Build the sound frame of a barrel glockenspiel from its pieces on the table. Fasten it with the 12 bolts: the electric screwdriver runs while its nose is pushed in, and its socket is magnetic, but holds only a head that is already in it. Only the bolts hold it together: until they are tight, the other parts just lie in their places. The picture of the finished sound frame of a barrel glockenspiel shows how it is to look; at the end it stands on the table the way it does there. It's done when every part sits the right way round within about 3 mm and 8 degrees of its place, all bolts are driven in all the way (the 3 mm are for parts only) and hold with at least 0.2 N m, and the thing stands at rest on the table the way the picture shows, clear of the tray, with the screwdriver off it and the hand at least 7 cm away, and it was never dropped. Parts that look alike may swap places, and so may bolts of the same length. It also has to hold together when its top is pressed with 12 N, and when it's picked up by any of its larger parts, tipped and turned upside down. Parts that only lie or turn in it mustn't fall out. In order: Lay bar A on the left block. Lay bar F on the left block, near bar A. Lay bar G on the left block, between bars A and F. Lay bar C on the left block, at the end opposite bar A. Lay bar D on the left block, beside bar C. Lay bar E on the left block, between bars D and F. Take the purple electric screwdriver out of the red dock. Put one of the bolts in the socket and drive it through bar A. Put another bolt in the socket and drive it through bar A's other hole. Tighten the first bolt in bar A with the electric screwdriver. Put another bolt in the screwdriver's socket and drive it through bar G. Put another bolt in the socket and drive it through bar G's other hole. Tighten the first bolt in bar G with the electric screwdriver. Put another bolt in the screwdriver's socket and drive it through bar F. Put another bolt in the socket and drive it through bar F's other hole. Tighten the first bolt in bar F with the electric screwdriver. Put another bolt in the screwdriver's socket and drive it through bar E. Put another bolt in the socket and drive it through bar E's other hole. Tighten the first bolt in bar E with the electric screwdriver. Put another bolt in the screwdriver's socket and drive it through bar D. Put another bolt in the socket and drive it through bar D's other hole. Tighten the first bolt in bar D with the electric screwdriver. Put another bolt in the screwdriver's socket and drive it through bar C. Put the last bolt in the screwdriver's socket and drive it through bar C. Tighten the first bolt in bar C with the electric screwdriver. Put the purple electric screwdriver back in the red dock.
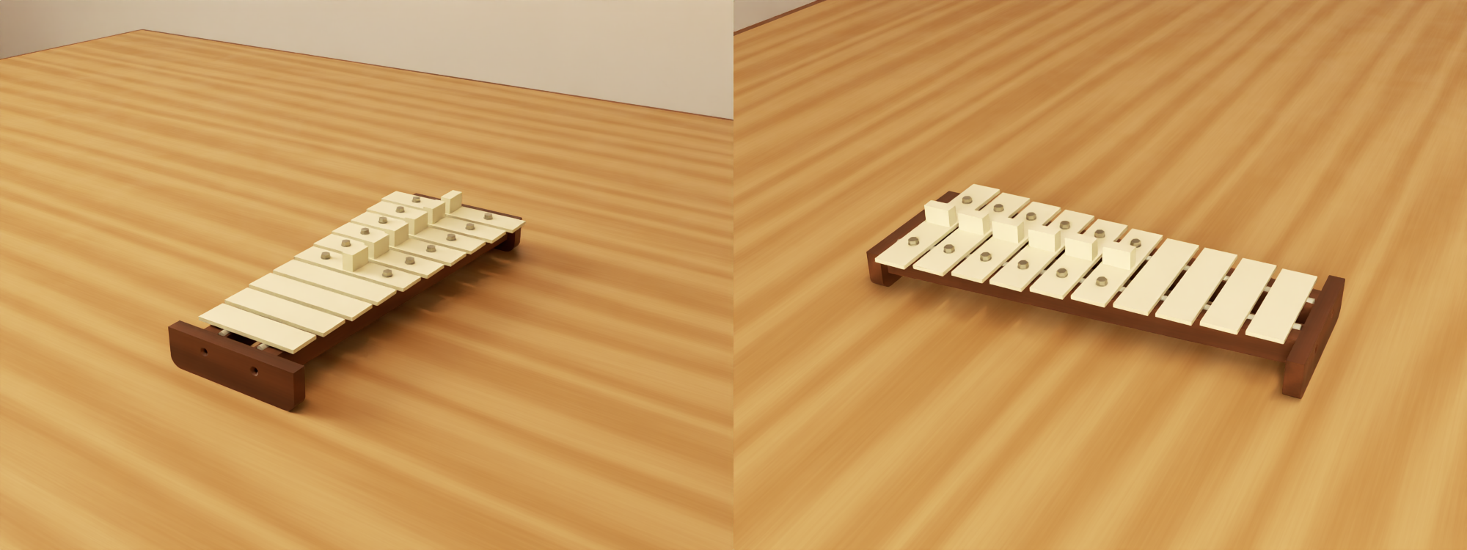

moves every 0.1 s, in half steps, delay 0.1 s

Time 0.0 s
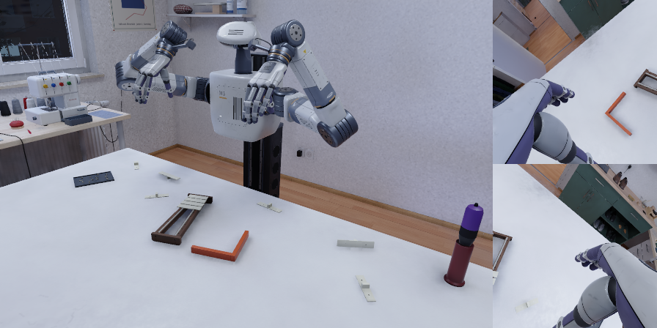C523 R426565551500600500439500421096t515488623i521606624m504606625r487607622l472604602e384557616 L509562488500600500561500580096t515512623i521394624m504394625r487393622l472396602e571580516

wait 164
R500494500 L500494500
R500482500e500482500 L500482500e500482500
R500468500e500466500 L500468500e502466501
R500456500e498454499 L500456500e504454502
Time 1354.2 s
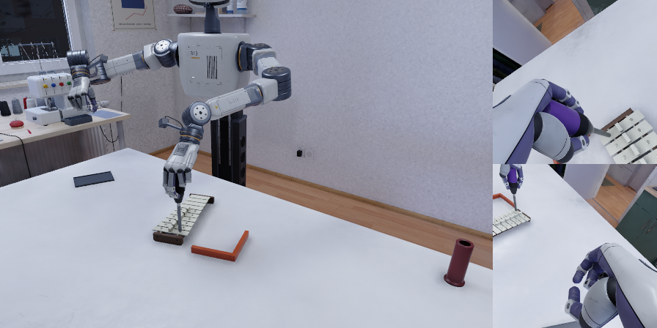C523 R361585575531595499496500400000t517537606i519558608m506544574r490540566l478539559e330563678 L452616479501600499537501593027t515477624i524435625m506435625r490456556l478458551e526553551

hold
hold
hold
L500510500
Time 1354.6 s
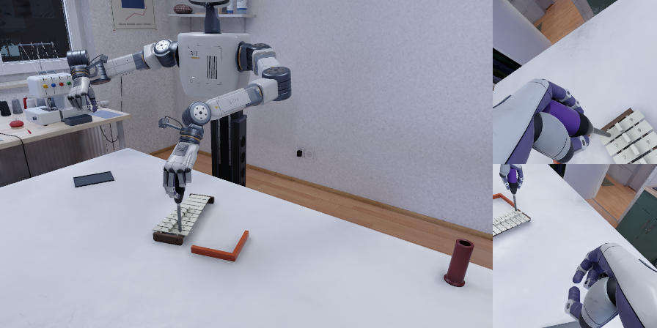C523 R361585575531595499496500400000t517537606i519558608m506544574r490540566l478539559e330563678 L452617479501600499537501593027t515477624i524435625m506435625r490456556l478458551e526553551

hold
hold
hold
hold
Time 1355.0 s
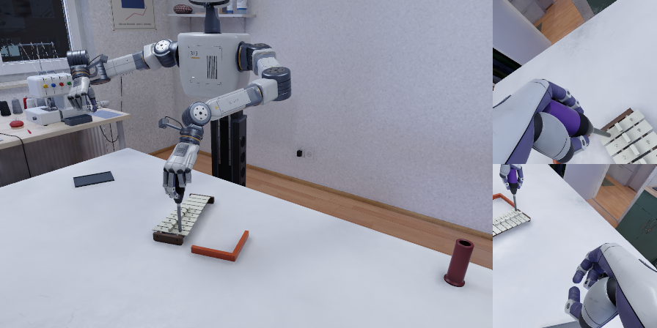C523 R361585575531595499496500400000t517537606i519558608m506544574r490540566l478539559e330563678 L452617479501600499537501593027t515477624i524435625m506435625r490456556l478458551e526553551

hold
hold
hold
L500510500
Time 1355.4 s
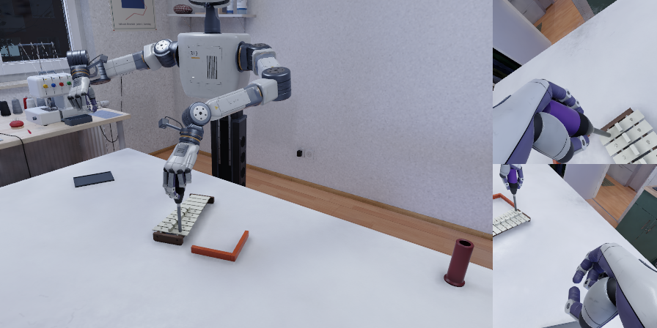C523 R361585575531595499496500400000t517537606i519558608m506544574r490540566l478539559e330563678 L452617479501600499537501593027t515477624i524435625m506435625r490456556l478458551e526553551

hold
hold
hold
hold
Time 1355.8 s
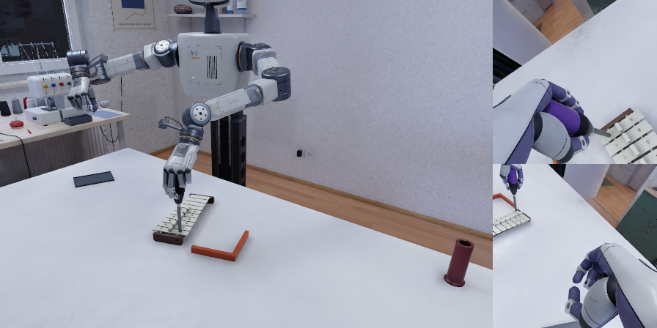C523 R361585575531595499496500400000t517537606i519558608m506544574r490540566l478539559e330563678 L452617479501600499537501593027t515477624i524435625m506435625r490456556l478458551e526553551

L500510500
hold
hold
hold
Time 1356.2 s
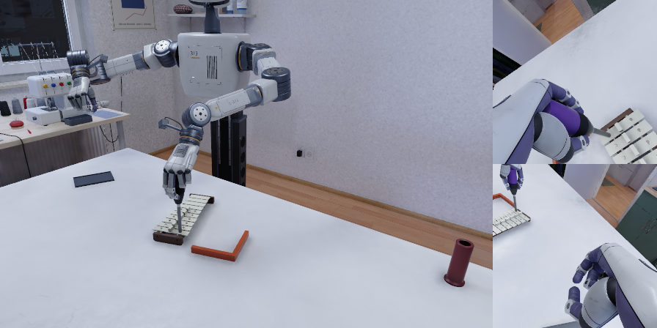C523 R361585575531595499496500400000t517537606i519558608m506544574r490540566l478539559e330563678 L452617479501600499537500593027t515477624i524435625m506435625r490456556l478458551e526553551

L500508500500502500500t501465486m501513495
Lt497465486m501511496
L497510501
L497510501
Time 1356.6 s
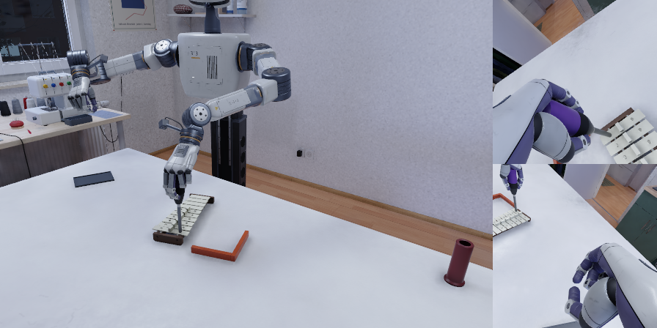C523 R362585575531595499496500400000t517537606i519558608m506544574r490540566l478539559e330563678 L452617479501600499537501593027t516477624i524435625m507436625r490456556l478458551e526553551

hold
L499510502
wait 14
Li497516495
hold
hold
L500506500502496501500e499496497
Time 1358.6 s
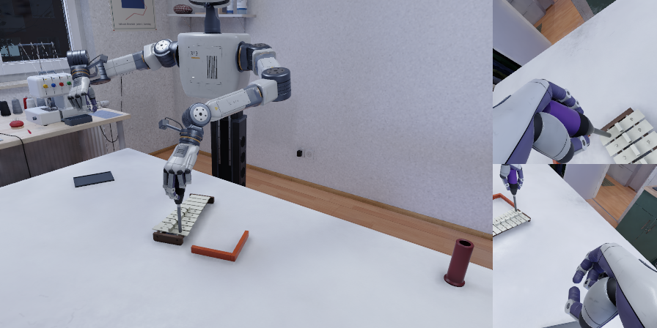C523 R362585575531595499496500400000t517537606i519558608m506544574r490540566l478539559e330563678 L452617479501600499537501593027t515477624i523435625m507436626r490456556l478458551e526553551

L502502501502492501500
L500498500502490501500t501465487m500513495
L500498500t501465486
L499498502500504500500
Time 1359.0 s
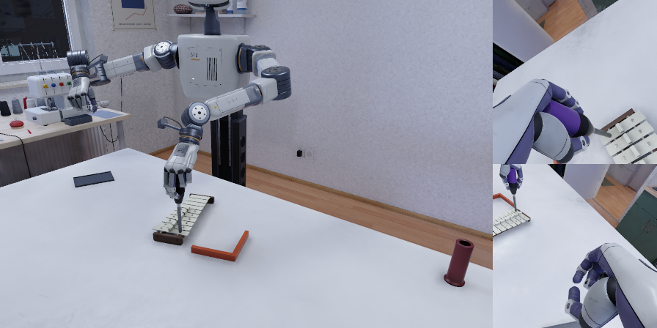C523 R361585575531595499496500400000t517537606i519558608m506544574r490540566l478539559e330564677 L452617479501600499532500595027t515478624i523435625m507435626r490456556l478458551e526552550

L499498502500512500500
L500498500500504500500
L500498500500490500500
L499496502500500500500
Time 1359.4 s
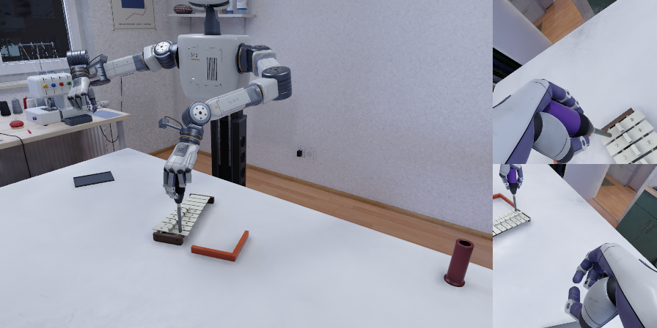C523 R361585575531595499496500400000t517537606i519558608m506544574r490540566l478539559e330564677 L452617479501600499535501594027t515478624i523435625m507435626r490456556l478458551e526552550

L499496502500514500500
L500496500502502501500
L499494502502486501500
L498494504500498500500
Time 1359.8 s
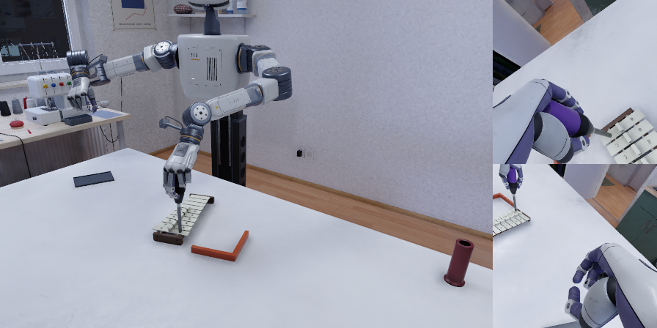C523 R362585575531595499496500400000t517537606i519558608m506544574r490540566l478539559e330564677 L452617479501600499535500594027t515478624i523435625m507435626r490456556l478458551e526553550

L498492504500514500500m499513494
L499492502502504501500
L500492500502490501500e494490499
L499492502500494500500
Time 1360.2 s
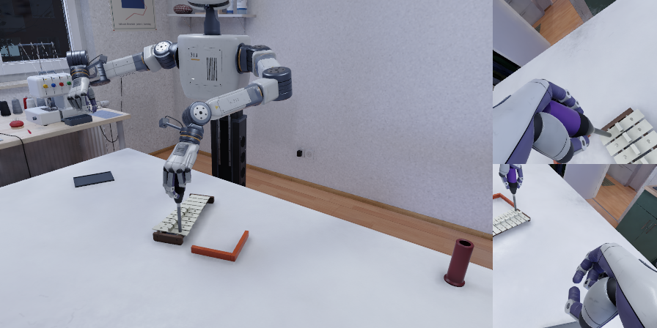C523 R362585575531595499496500400000t517537606i519558608m506544574r490540566l478539559e330564677 L452616479501600500536500593028t514477624i523435625m507435626r490456556l478458551e526552550

L499490502500504500500
L501494503500506500500
L503498499500504500500
hold
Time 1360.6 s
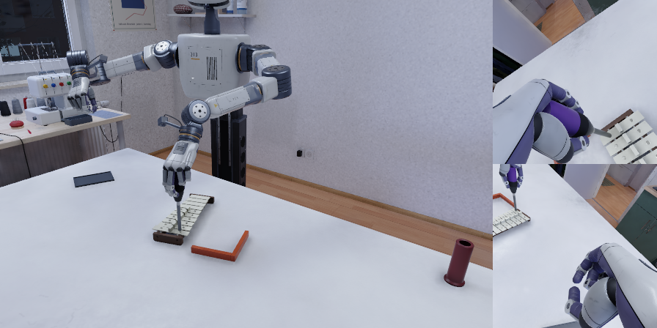C523 R361585575531595499496500400000t517537606i519558608m506544574r490540566l478539559e330564677 L452615479501600499537501593027t514478624i523435625m507435625r490456556l478458551e527552550

hold
hold
L499496502
hold
L497490501
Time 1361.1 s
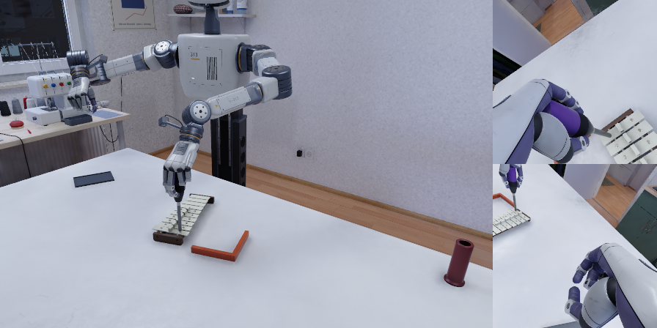C523 R361585575531595499496500400000t517537606i519558608m506544574r490540566l478539559e330564677 L452615479501600499537500593027t514478624i523435625m507435625r490456556l478458551e527552550

L495482502
L485476504t503465487
L475476507
L464480508501500498500
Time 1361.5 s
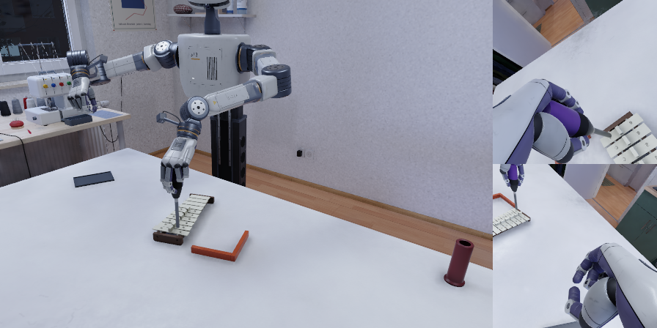C523 R361585575531595499496500400000t517537606i519558608m506544574r490540566l478539559e330564677 L449612480501600499537500593027t515478624i523435625m507435625r490456556l478458551e525550550

L457484509
L458490510
L464496508
L473500506
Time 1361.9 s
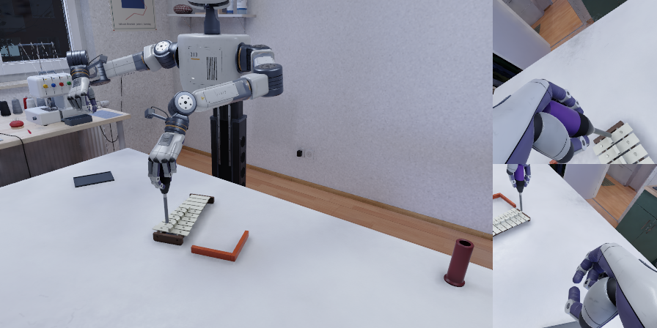C523 R361586575531595499496500400000t517537606i519558608m506544574r490540566l478539559e330564677 L440610481501600500537500593027t515478624i523435625m507435625r490456556l478458551e518550549

L481502505
L486504503501500498500
L490504502
hold
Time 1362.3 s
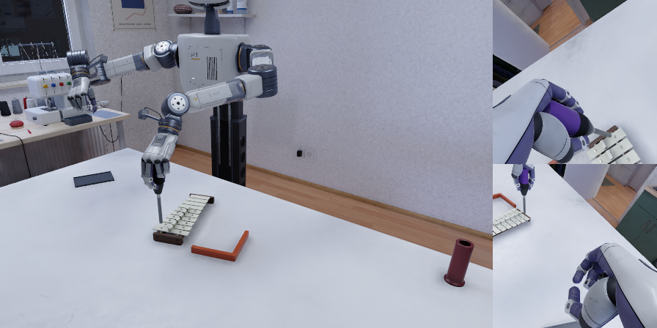C523 R361585575531595499496500400000t517537606i519558608m506544574r490540566l478539559e330564677 L437611482502600500537499593027t515478624i523435625m507435625r490456556l478458551e514551550

L499500502i498515495
hold
hold
hold
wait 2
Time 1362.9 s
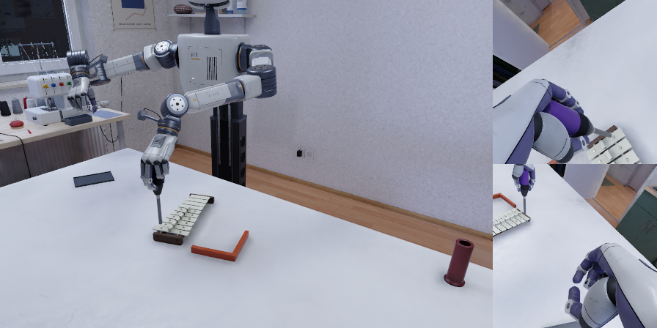C523 R361585575531595499496500400000t517537606i519558608m506544574r490540566l478539559e330564677 L437611482502600500537499593027t515477624i524435625m507435625r490456556l478458551e514551550

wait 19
Lm499514494
hold
hold
hold
hold
hold
hold
hold
L501500503e500494500
L500504504
L500508504
L500510504
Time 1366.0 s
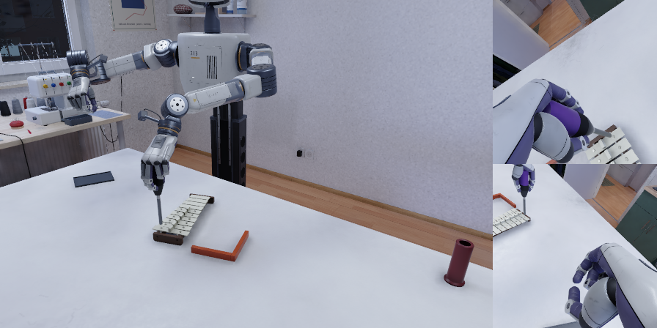C523 R361585575531595499496500400000t517537606i519558608m506544574r490540566l478539559e330563678 L437613482502600500537499593027t515477624i524435625m507435625r490456556l478458551e514551550

L499508502t503464486
L499508502
L499506502
L499504502
